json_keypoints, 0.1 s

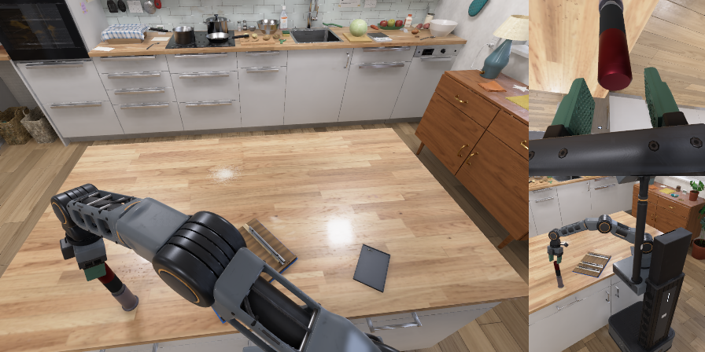R 364 553 250, -14 22 -97, -85 -53 0, 54. Base. Camera 23 161 829, 73 -5 -68, -7 -100 0
{"arm": {"points": [380.4, 526.1, 365.8, 395.3, 572.2, 249.9, 332.1, 532.9, 250.0]}, "base": [0.0, 0.0, 0.000]}

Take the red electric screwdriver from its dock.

{"arm": {"points": [381.3, 526.5, 335.5, 395.6, 572.2, 219.6, 333.6, 533.8, 219.7]}}
